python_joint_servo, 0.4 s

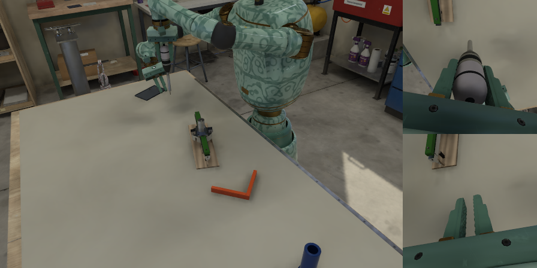R joints 77 50 -73 93 -88 76 -69, 517 -146 125, -7 70 -71, 98 -10 -19, 12. L joints 115 1 -79 66 -130 133 77, 524 -30 319, -1 0 -100, 84 -54 -1, 36. Torso joints 254. Base. Camera 908 1126 779, -34 -75 -57, -90 44 -5
right.servo_j([1.343, 0.868, -1.277, 1.632, -1.534, 1.330, -1.209])
right.gripper.move(0.012)
left.servo_j([2.002, 0.011, -1.386, 1.153, -2.273, 2.320, 1.339])
left.gripper.move(0.036)
torso.move(0.254)
base.move(0.000, 0.000, 0.000)

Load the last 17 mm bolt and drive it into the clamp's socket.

right.servo_j([1.526, 0.919, -1.494, 1.556, -1.775, 1.621, -1.103])
right.gripper.move(0.008)
left.servo_j([1.964, 0.279, -1.372, 1.438, -2.259, 2.332, 1.261])
left.gripper.move(0.001)
torso.move(0.255)
